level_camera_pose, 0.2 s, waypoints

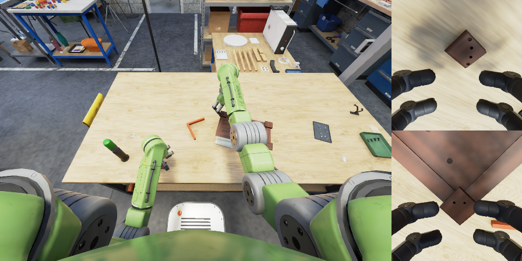R 171 617 542, 11 99 2, -88 11 -46, 34, tips 18 -25 130, 18 25 130, -18 26 130, -18 -25 130. L -196 714 285, -15 96 22, -83 0 -56, 44, tips 18 30 131, 18 -30 131, -18 -30 131, -18 31 131. Base. Camera 769, 0 84 55, 100 0 0
R543654386511599502412511454034t500500500i500500500m500500500r500500500 L451679321485596522417500444044t500500500i500500500m500500500r500500500 B500500500

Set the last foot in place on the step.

R543654385511599502412511454035m500499500r500501500 L451679320481597518405486473044
